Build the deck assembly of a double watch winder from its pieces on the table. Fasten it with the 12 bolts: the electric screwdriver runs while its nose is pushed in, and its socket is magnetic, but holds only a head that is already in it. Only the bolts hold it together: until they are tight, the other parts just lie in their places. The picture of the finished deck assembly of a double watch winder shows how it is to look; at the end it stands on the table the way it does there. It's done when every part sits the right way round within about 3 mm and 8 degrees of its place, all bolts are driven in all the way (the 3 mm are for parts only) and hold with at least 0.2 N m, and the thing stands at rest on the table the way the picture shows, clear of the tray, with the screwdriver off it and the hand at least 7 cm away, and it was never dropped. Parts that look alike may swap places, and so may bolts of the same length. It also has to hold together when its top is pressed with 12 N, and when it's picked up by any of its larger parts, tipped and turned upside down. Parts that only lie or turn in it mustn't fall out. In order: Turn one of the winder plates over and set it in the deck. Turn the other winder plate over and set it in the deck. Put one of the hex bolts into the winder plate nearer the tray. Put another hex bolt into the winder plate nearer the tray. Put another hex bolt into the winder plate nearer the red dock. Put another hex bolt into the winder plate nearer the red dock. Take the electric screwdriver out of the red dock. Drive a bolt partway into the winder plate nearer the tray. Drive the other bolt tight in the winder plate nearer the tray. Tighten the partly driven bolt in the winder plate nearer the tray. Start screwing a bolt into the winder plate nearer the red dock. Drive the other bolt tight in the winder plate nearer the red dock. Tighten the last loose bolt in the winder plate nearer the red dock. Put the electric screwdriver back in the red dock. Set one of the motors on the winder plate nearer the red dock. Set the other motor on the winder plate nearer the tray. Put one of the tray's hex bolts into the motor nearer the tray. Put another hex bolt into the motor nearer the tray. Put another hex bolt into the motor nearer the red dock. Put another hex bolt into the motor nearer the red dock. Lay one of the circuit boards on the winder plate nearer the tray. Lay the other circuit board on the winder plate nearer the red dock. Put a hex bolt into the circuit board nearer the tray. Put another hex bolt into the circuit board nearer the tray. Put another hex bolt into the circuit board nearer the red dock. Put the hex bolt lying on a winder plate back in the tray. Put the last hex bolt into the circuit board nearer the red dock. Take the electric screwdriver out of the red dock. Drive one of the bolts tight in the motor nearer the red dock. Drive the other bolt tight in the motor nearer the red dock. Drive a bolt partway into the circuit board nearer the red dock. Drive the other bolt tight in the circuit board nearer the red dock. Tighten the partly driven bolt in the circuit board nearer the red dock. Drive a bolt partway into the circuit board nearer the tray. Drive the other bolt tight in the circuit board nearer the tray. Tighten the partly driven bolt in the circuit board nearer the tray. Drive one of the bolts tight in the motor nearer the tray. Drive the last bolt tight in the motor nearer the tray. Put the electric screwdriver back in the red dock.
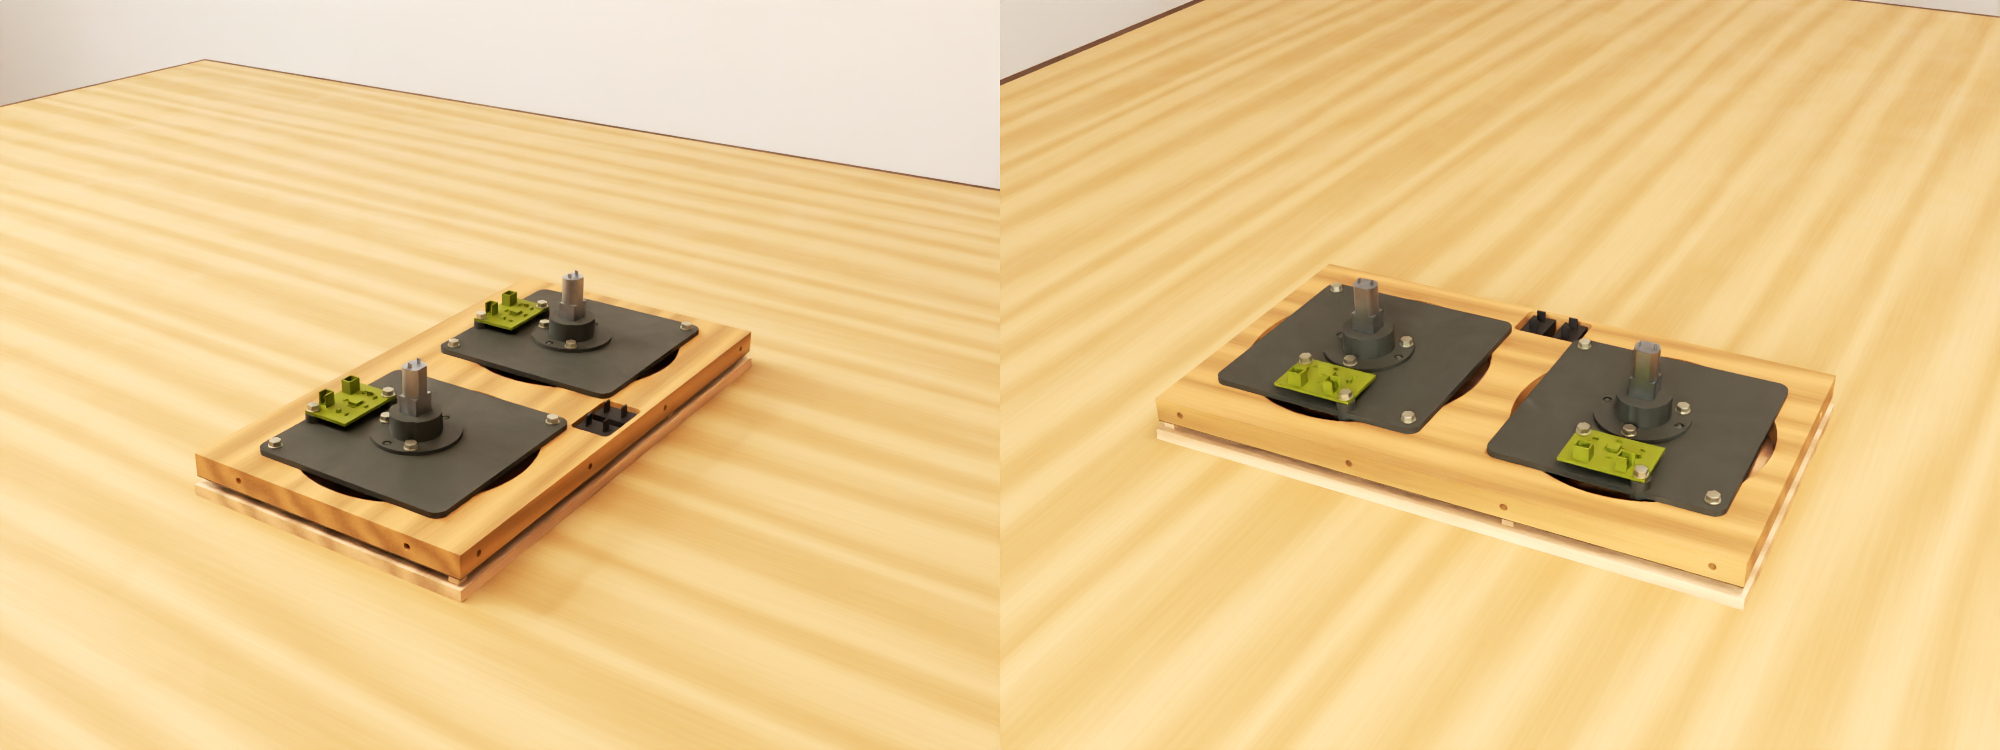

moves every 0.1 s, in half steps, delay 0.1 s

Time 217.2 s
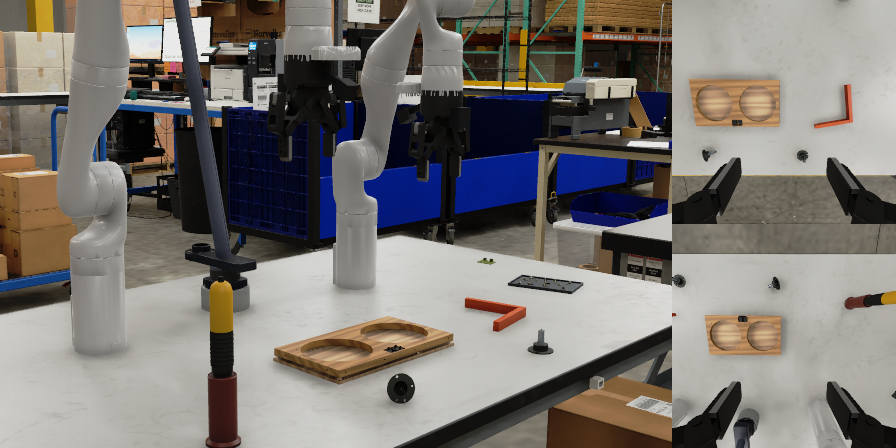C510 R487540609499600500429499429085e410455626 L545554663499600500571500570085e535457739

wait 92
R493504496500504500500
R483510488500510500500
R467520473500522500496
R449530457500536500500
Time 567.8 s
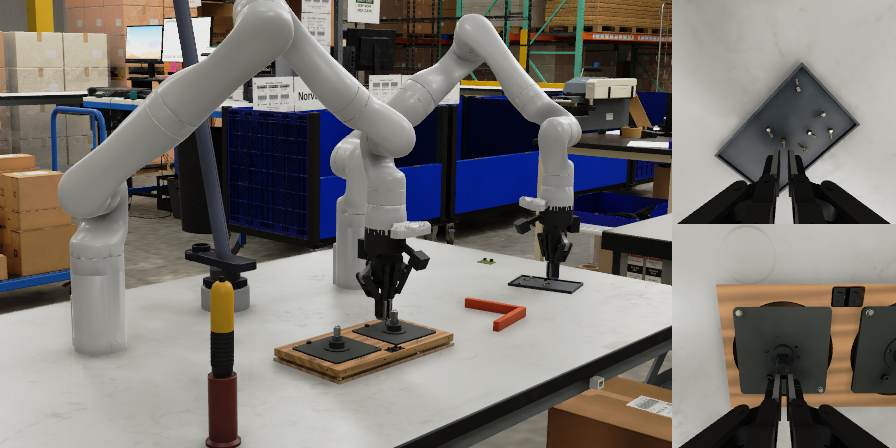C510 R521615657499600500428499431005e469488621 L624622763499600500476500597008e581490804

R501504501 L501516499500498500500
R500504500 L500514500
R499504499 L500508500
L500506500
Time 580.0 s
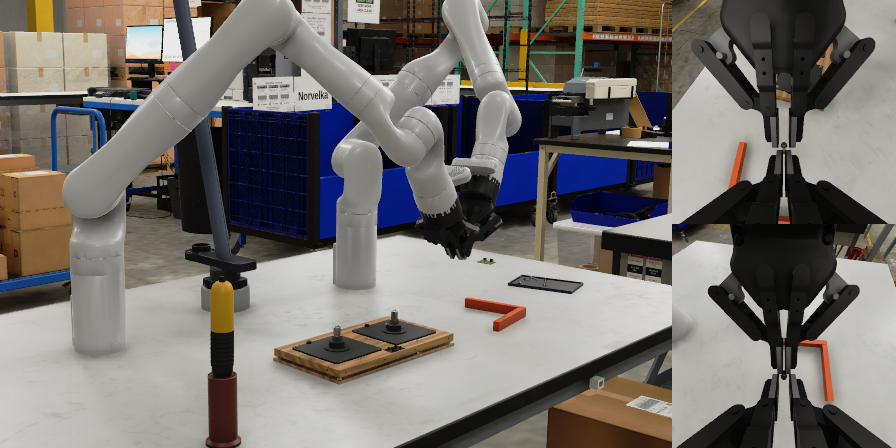C510 R557593686534574558586500449011e469484644 L561594693471581449414500550002e573478791

hold
hold
R500500500499500499489
hold
hold
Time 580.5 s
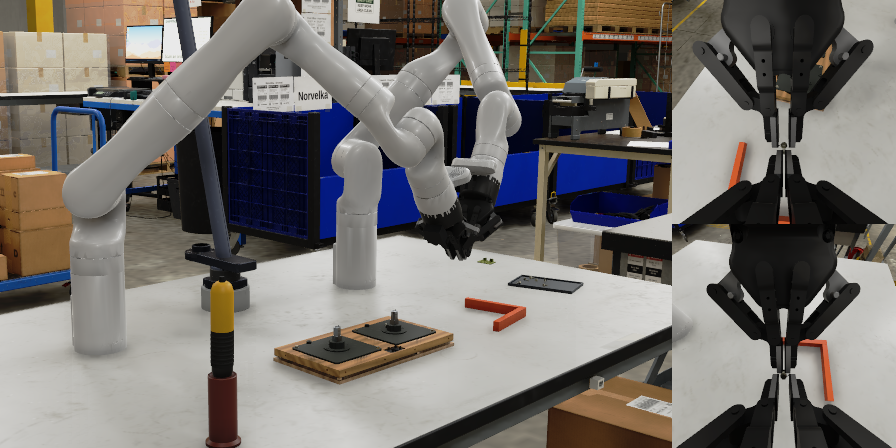C510 R557594685535574557586499449011e469484644 L561594693471581449414500550002e573478791

hold
hold
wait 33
L500500500500500500514
L500500500500500500503
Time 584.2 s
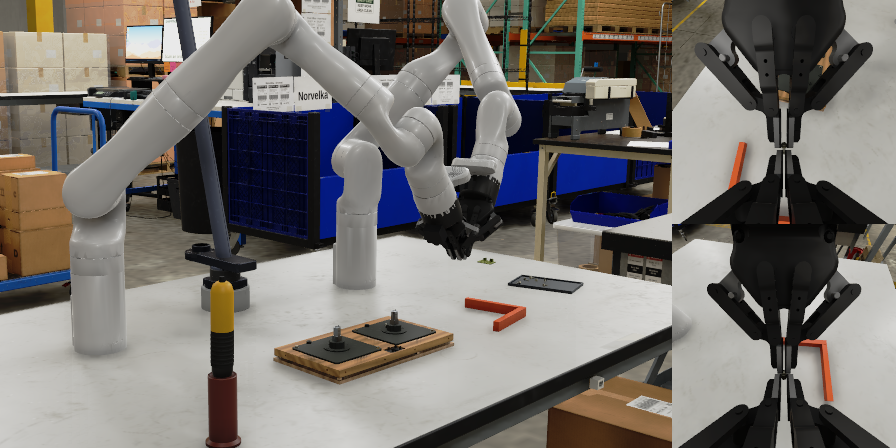C510 R557594686535574557586499449006e469484644 L561594693471581449414500550002e573478791

hold
R499498499 L501500501
R496494496 L503498506
R492488488 L508492514
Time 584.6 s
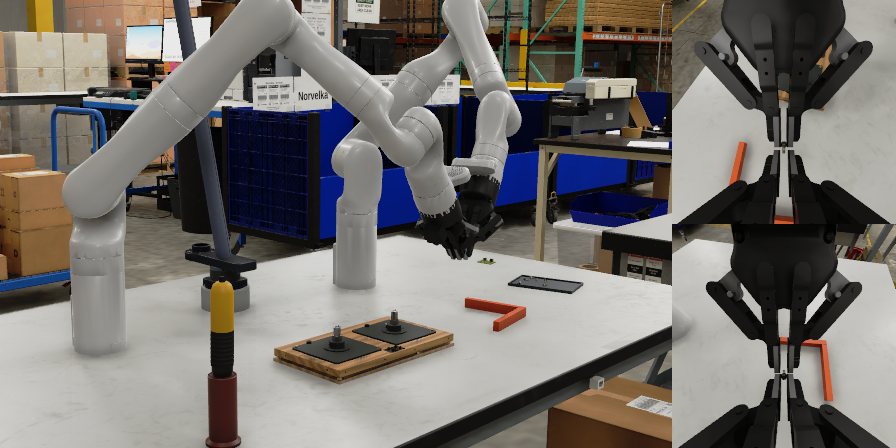C510 R556593685535574557586499449006e469483644 L561594693471581449414500550008e573478792

R488480478 L513486523
R479484465493498504500 L524486535503502497500
R465496453481494506500 L536494551506506495500
R450514446471490510500 L552508561509510489500
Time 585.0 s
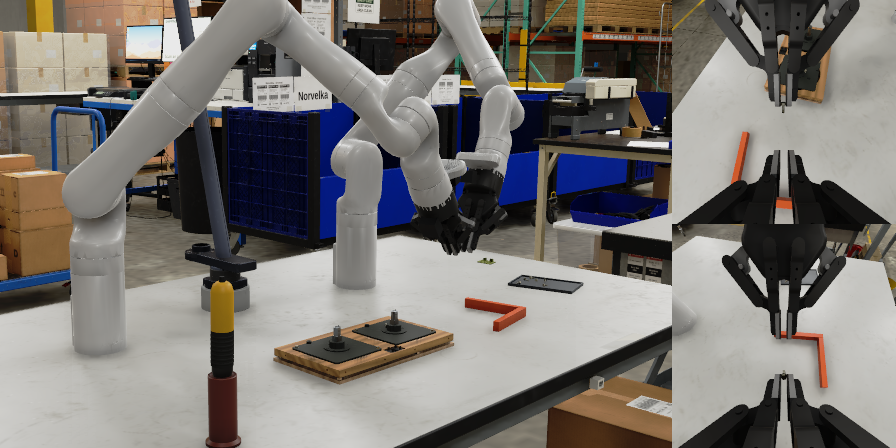C510 R552590678532578553587498451006e465480644 L566592701472582451415502552008e568477797

R443526439464490514500 L561520569513512485500
R437532433461488517500 L568528576516514482500
R437532433458486517500 L569530580516514482500
R436532428458486517500 L569530580516516482500
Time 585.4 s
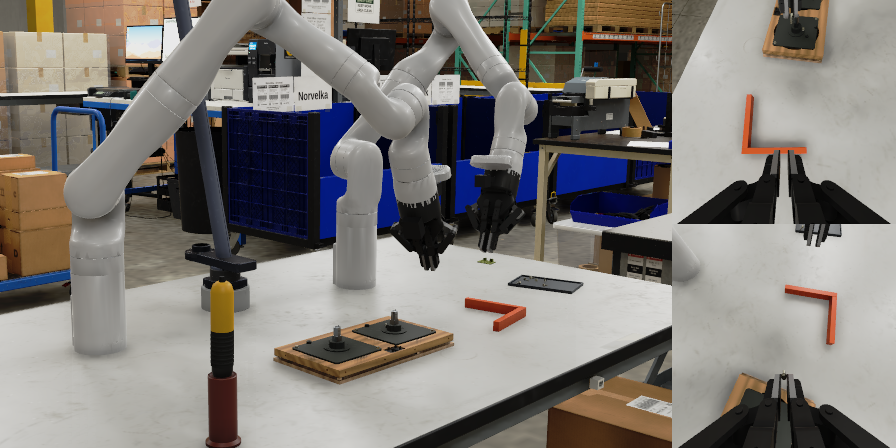C510 R539596664520593532591495460006e461476651 L580597717478590462420506560008e566476800

R435534430458486520500 L571530579519516482500
R439534431461486520500 L574532579519516482500
R446536439465486519500e509516551 L574534576519516482500
R456544453473490515500 L574534576519516485500
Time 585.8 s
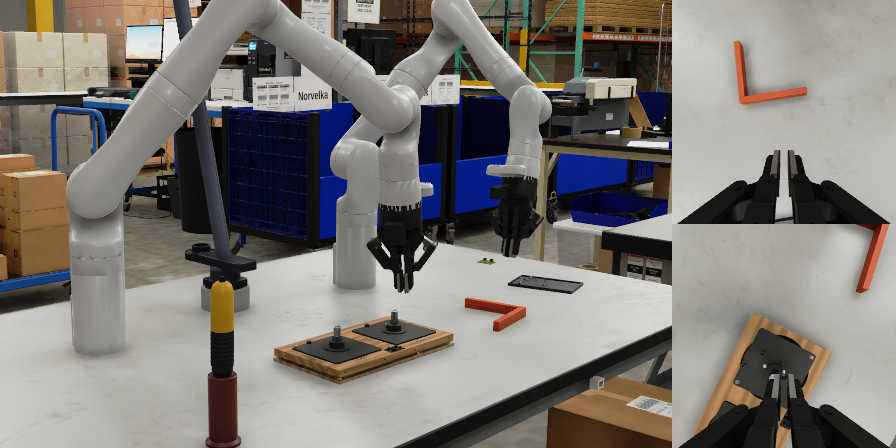C510 R526603649505600508595497470006e461478660 L596603734486596475429508570008e568478800

R474554472484494509500 L574530573519516485500
R488552487491498505500 L574530573520516484500
R497542494 L574530573522518485500
R501528499 L567532569520516487500
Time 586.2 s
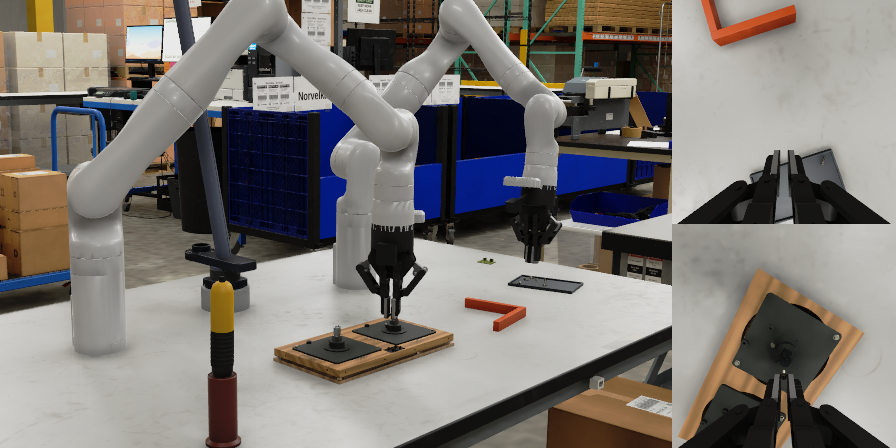C510 R522613645500600500596500473006e465482664 L612610750494599490439504579008e572480799

R501518499 L557536561517514489500
L540542542512510492500
L522544523507506493500
L508536506
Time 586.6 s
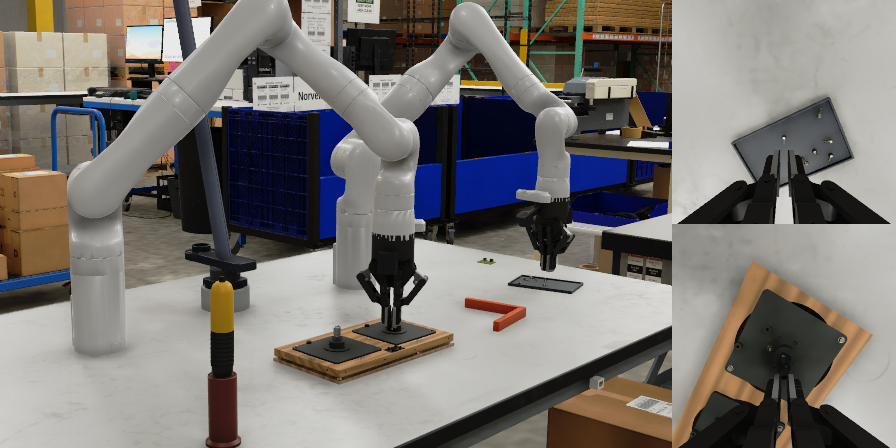C510 R523615645500600500596500473006e467484664 L621619760499600499446501584008e578485798

L503522500
R500500500 L501510499
Le504506502
hold
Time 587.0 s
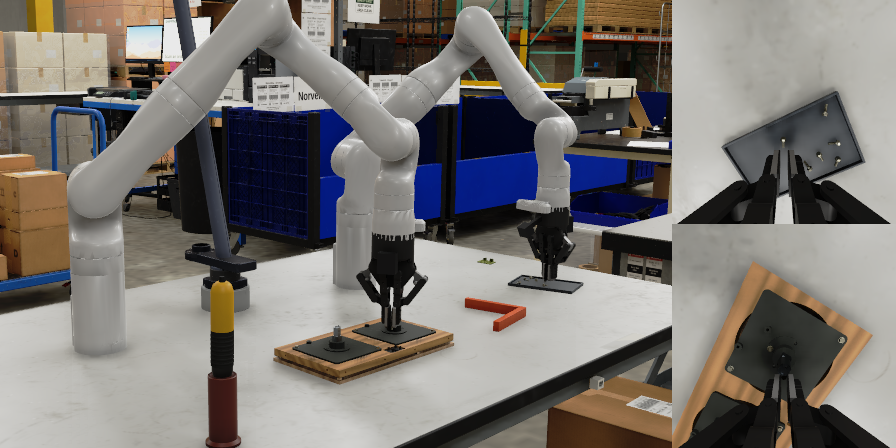C510 R523615645500600500596500473006e467484664 L621621760500600499446501584008e580486798

hold
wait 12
R499502499 L500502500
R499504499 L500506500500502500500
R500504497 L499510499501504501500
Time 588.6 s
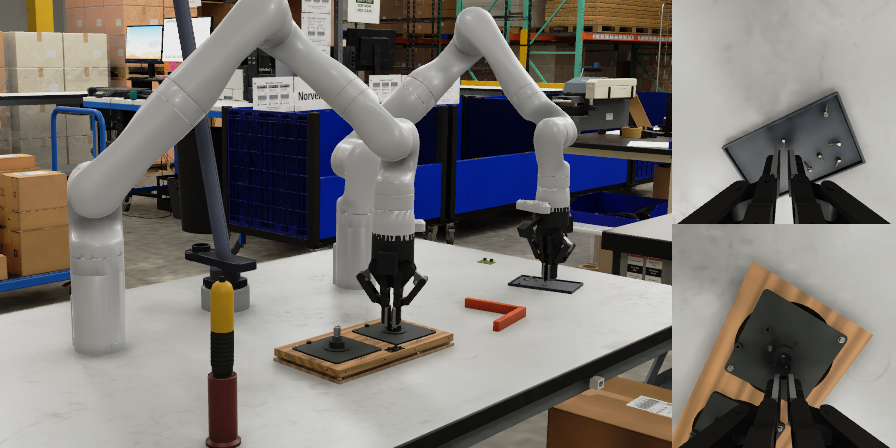C510 R522616645500600500596500473006e467484664 L621622760500600499446501584008e580487798

R501504499 L499514499
R501504499 L500514500500502500500
R501504501 L500512503
R499504501 L500506500
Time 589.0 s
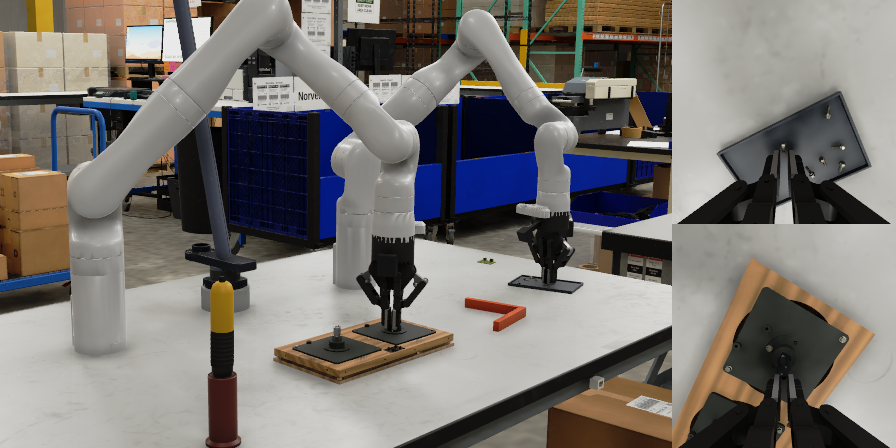C510 R523617645500600500596500473006e467484663 L621624760500600500448500585008e582488798

L500504500
R500502500
R500502500
hold
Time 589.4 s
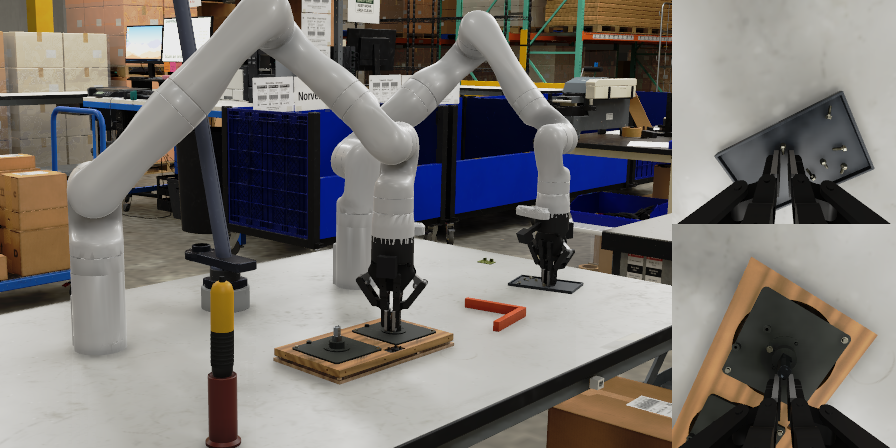C510 R523617645501600500596500473006e467484663 L621625760500600500447500585008e582488798

R500502500
hold
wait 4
R500502500 L499504499500500500492
hold
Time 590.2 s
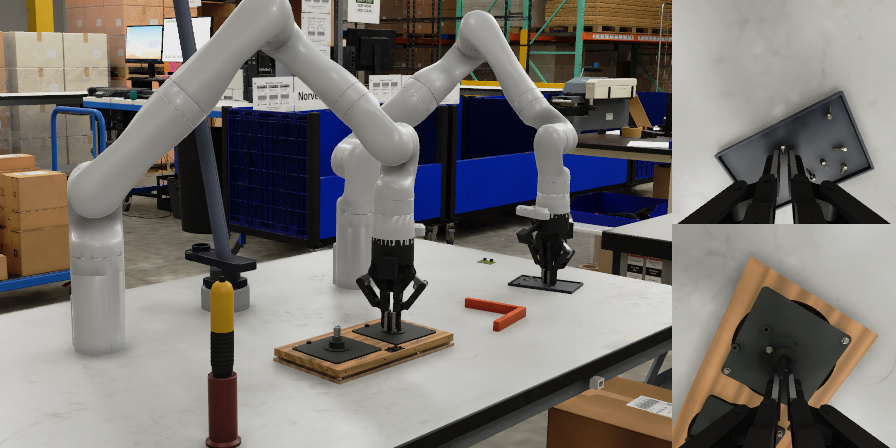C510 R523618645501600500596500473006e468485663 L621625760500600500447500585008e582488798

hold
R500502500
hold
hold
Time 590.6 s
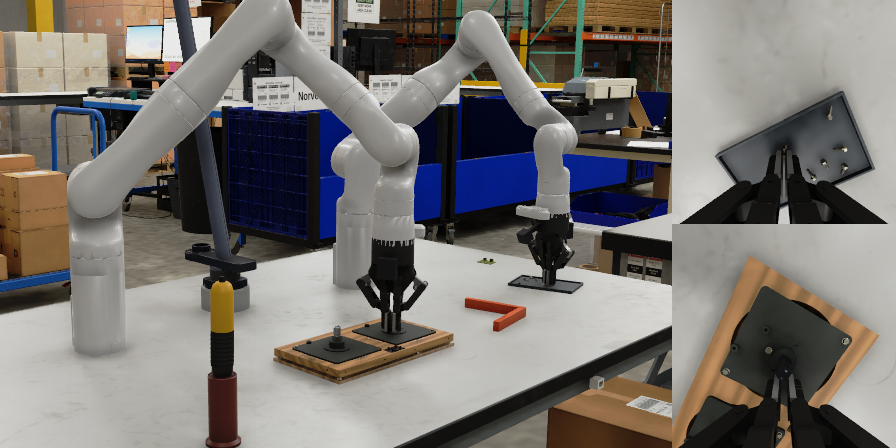C510 R522618645500600500596500473006e468485663 L621625760500600500448500585002e582488798

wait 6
R500500500500500500514
R500500500500500500505
hold
hold
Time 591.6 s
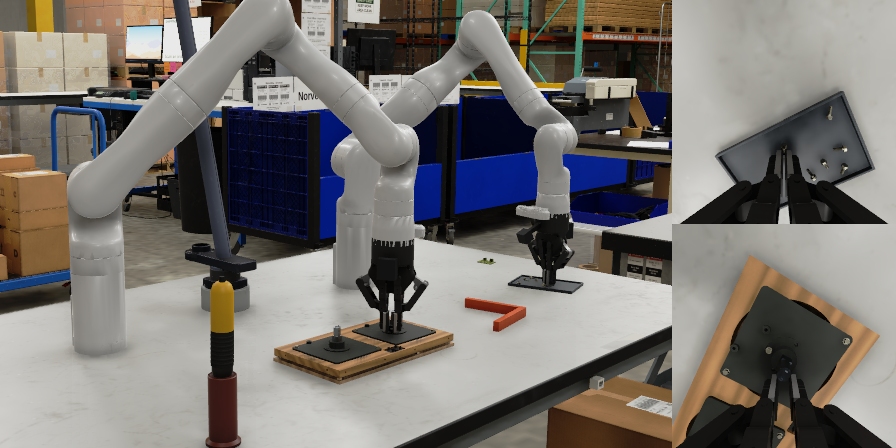C510 R522618645500600500596500473011e468485663 L621625760500600500448500585002e582488798

hold
hold
R500498500 L499502501
R500494500 L499496501
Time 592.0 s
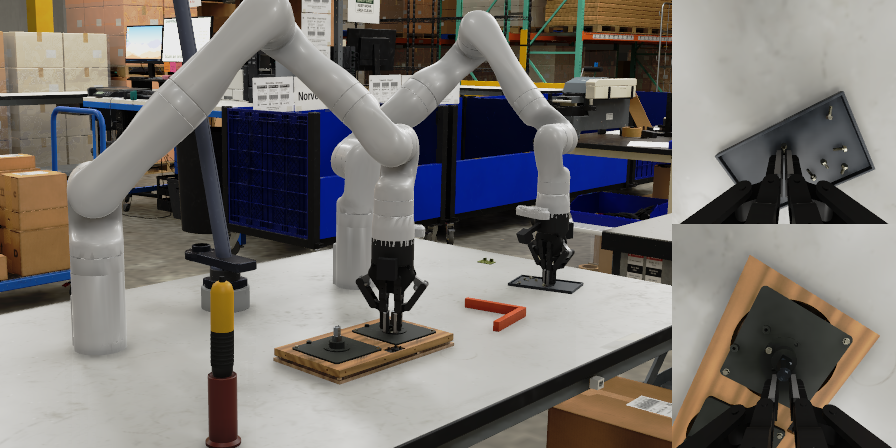C510 R522618645500600500596500473011e468485663 L621625760500600500448500585002e582488798

R501484499 L497484500
R501468499 L496466493499498501500
R501454501501500499500 L488454481496496501500
R507444510503500497500 L470452462491492505500
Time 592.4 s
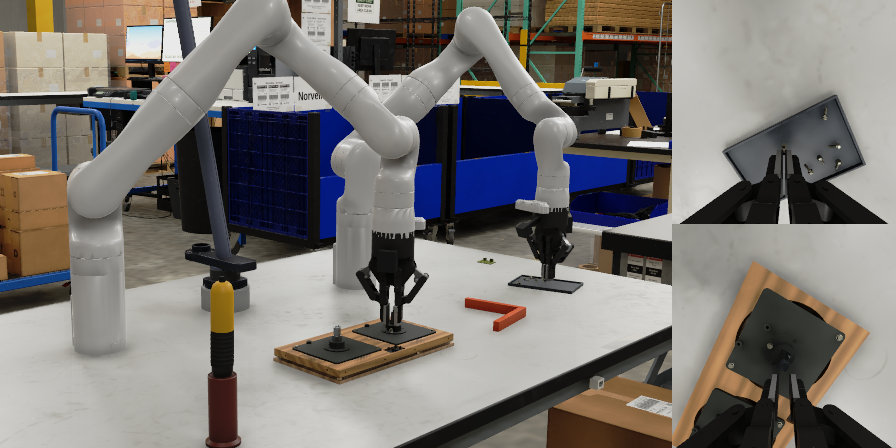C510 R523611645501600501596499472011e465482663 L620618758499600498446501584002e578485798

R516446518507502496500 L452458446487490509500
R526456531516506493500 L439464434485486511500
R533468535522508491500 L432466427484484512500
R537476542522508488500 L429466421483486514500
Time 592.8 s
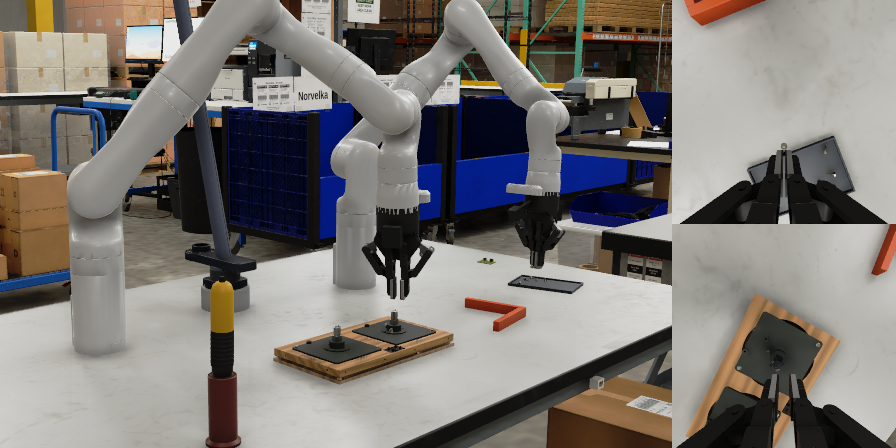C510 R528602651506599510595497469011e461478660 L607610744493599488438505578002e572479797

R537476542523508487500 L428466422481486515500
R534476542524510488500 L428470425481484515500
R535474538524510488500 L426472427484484515500
R537476542526508490500 L431474425484484515500
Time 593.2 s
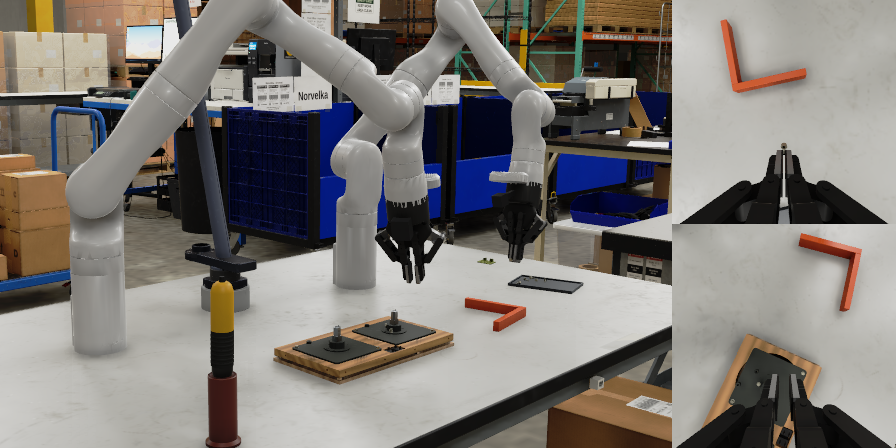C510 R536597660516595526592495462011e460476654 L592603728485596475429507570002e568476796

R538478541526508490500 L432476421482484516500
R538478541526508490500 L435478421482486516500
R537476542526508490500 L435478421484486518500
R538476541524508491500 L435476421484486518500
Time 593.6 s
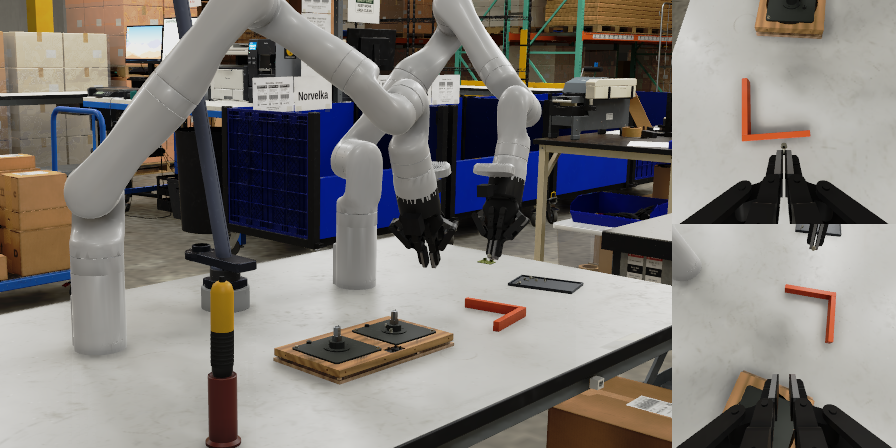C510 R544592669525587542589496456011e461477648 L577598711478590463421505561002e568476795

R537478542524508491500 L435478424484486518500
R535480544524508491500 L436484428484486518500
R531486539523506492500 L443490439487488515500
R528500536516504493500 L459494456491492511500
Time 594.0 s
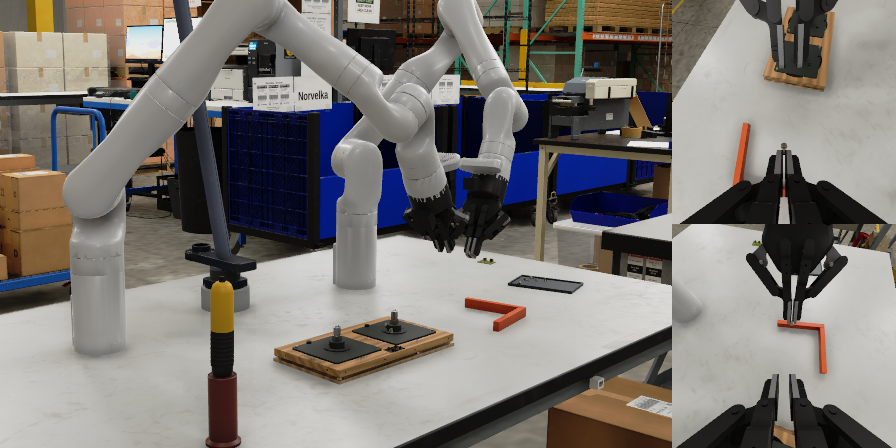C510 R551587679532578554587499451011e463478644 L564595696472583452415501552002e572477792

R523514531510504496500 L478496474494496505500
R518522525 L491498487
R514522515 L497498494499500501500
R507512510501500499500 L501500499499500501500
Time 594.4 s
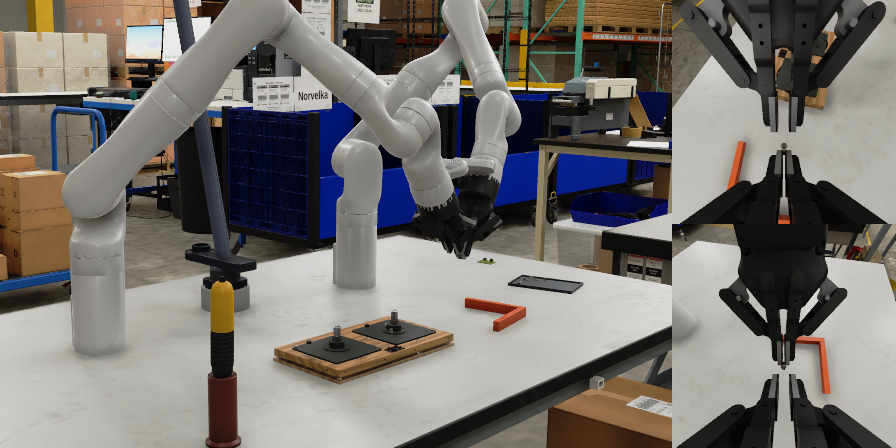C510 R556591684534575557586499449011e467482643 L560594693470581449414500551002e574478792

R501508504 L503500500
R500504500
hold
hold
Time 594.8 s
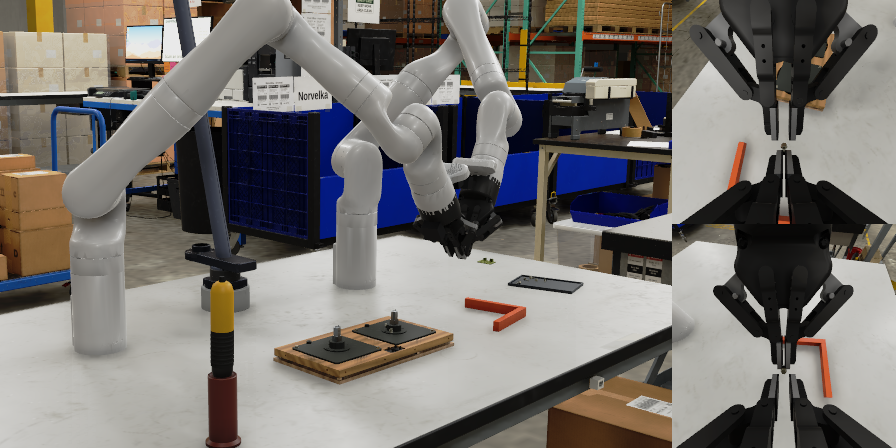C510 R556592685535574557586499449011e468483643 L561594693470581449414500551002e574479792

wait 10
R500502500
R501504504
R503508506
R504506507
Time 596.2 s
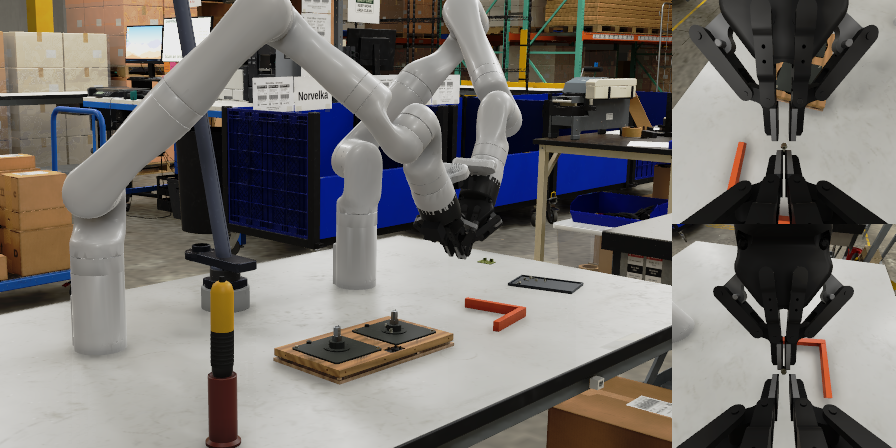C510 R556592685535574557586499449011e468483644 L561594693470581449414500551002e574479792

R504504504
hold
R500504503
hold
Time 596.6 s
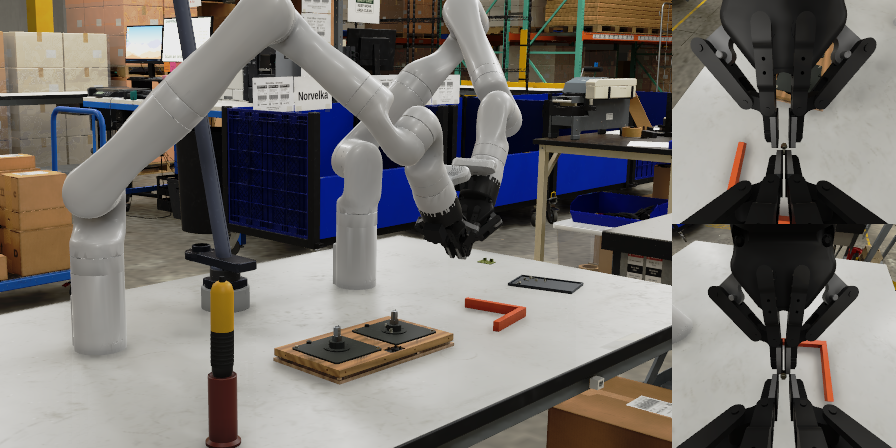C510 R557593686535574557586499449011e469484644 L561594693470581449414500551002e574479792

hold
hold
R501500499500500500489
hold
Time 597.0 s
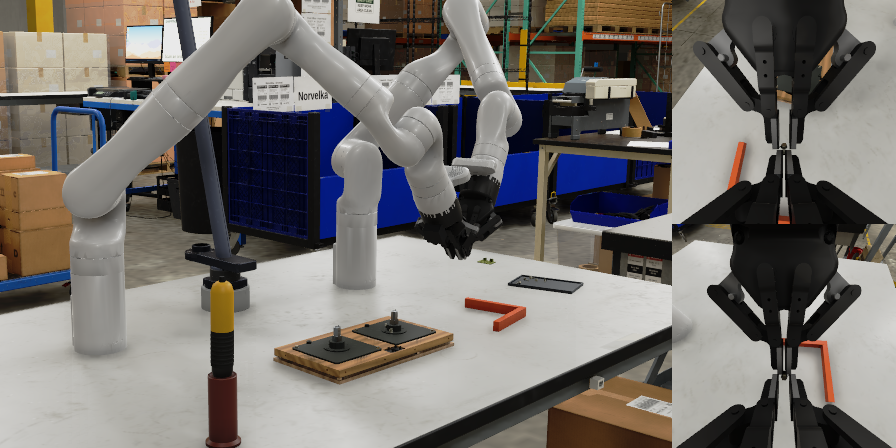C510 R557593686535574557586499449010e469484644 L561594693470581449414500551002e574479792

hold
R499500499
hold
hold
hold
hold
hold
hold
hold
R500500500
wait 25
L500500500500500500514
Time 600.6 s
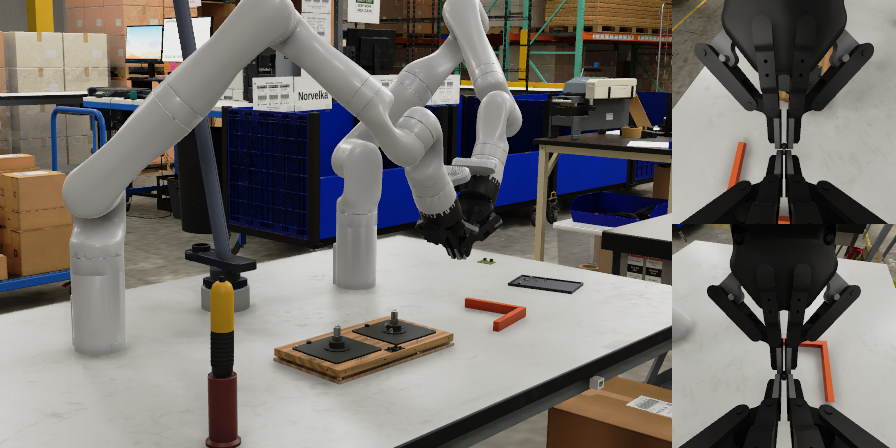C510 R557593686535574557586499449005e469484644 L561594693470581449414500551002e574479792

L500500500500500500503
hold
R499498499 L500498503
R497494497 L503496506
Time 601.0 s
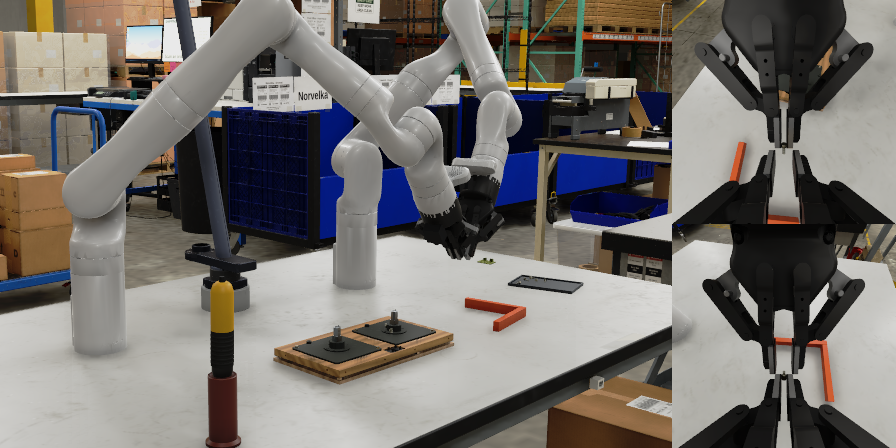C510 R557593686535574557586499449005e469484644 L561594693470581449414500551007e574479792

R493486490500498500500 L509492513
R488480481499496499500 L516486523500498500500
R481480471490484490500 L524488535507488504500
R473486471482470481500 L532494544515474513500
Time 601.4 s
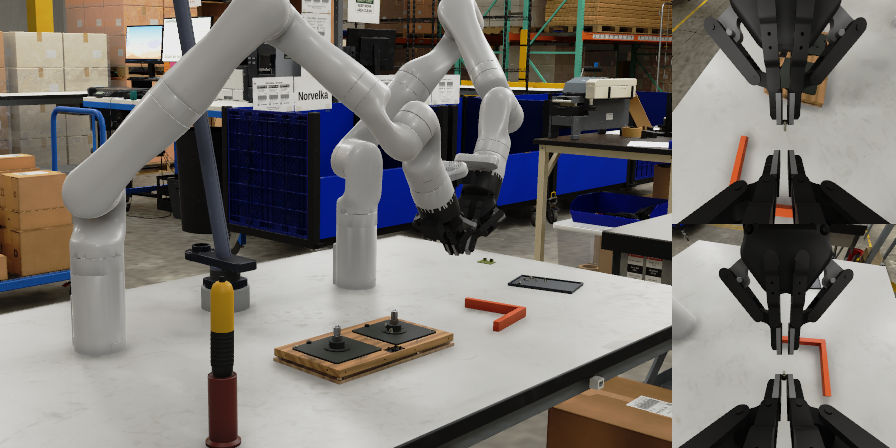C510 R554590682534575557589495454005e466481642 L564592698471581449412498547008e570477796

R466496472474456475500e478480479 L539504551522458521500
R464504470469446469500e477484458 L541514552529444525500
R466508469467442468500e478488441 L541518550530440527500
R468508472470444471500e479490445 L539518548529440525500
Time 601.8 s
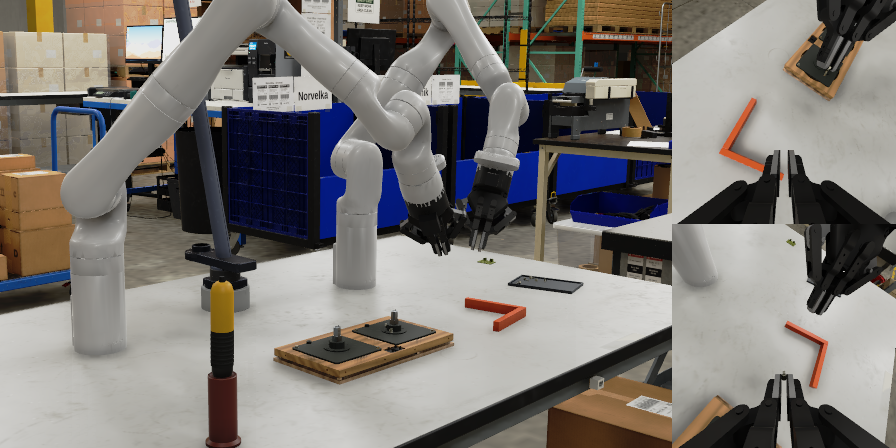C510 R547590675530580552595469493005e461477633 L572594709475586455403476509008e563471793

R470506476471446472500 L536518548529442522500
R468508475473446474500 L537516545526442519500
R467510473473444474500 L539516545528440518500
R468508472473444474500 L539516545526440517500
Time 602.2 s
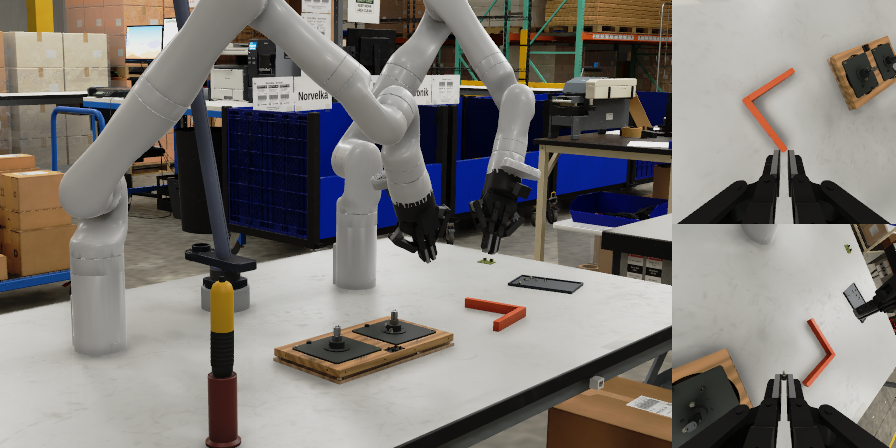C510 R539592669527585546576452544005e457475628 L582598720480591463418464456008e560467785

R470508473474444478500 L538514544523442516500
R473510474475446479500 L535514547523440516500
R471508475477446481500 L537514545524440514500
R470508476477444481500 L537514542522442512500
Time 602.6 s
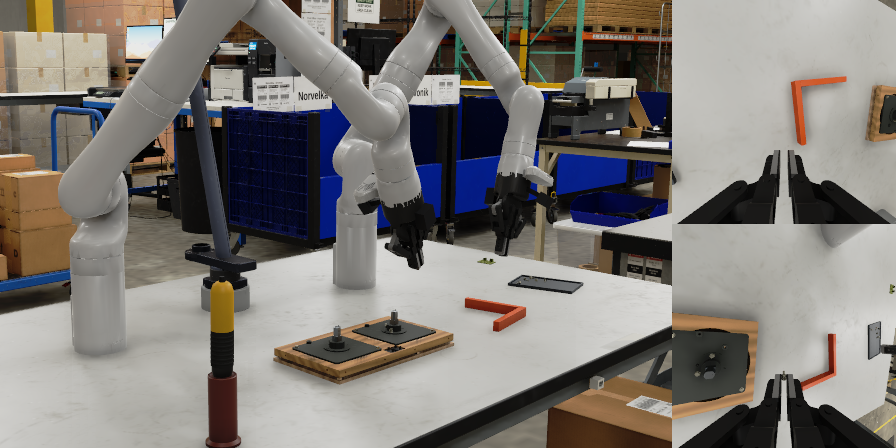C510 R534594664523588541547453574005e454474625 L589601728483594469446465423008e560465778

R471504475477444481500 L535514541521442511500
R471506475478444482500 L537512542522442509500
R471508475479442484500 L535512544521440508500e503496448
R470510476478442485500 L537514542518438508500e505496438
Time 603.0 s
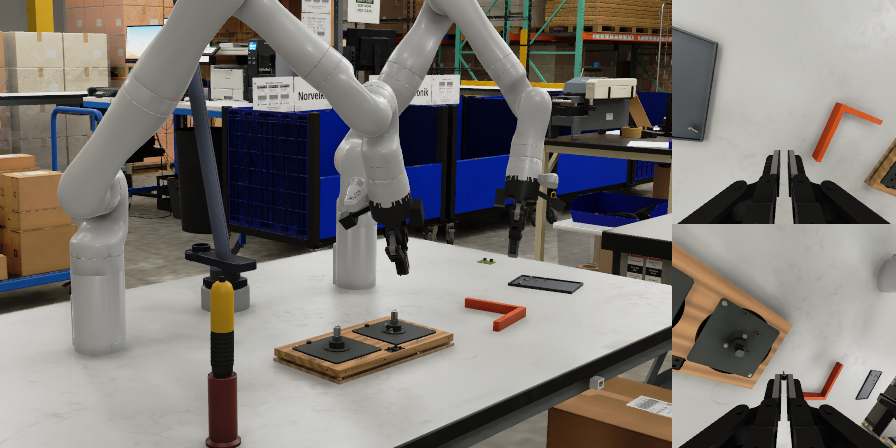C510 R528595659519591535504463593005e451472622 L597604737487597477488476404008e561465771

R470510473479442487500 L538514544518438505500
R471508475479442487500 L537514545518440505500
R474508472481442488500 L534516545518440505500e516508455
R470508476482442489500 L537516545517438503500
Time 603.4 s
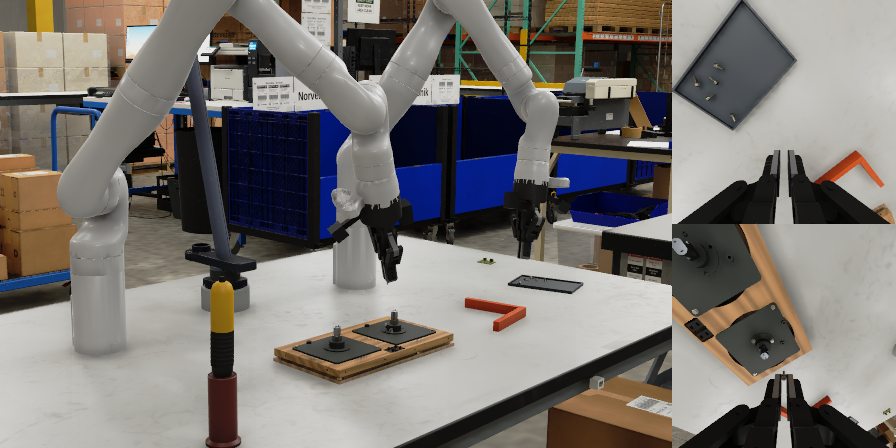C510 R522597653515595529460479589005e449471619 L605607747492598485534488407008e563466761

R470510476482440489500 L537514545515438502500
R473508476482438489500 L535514547515438502500e520514454
R471508475483438491500 L537516542514436501500
R468510475485440492500 L537518542514436498500e524520453
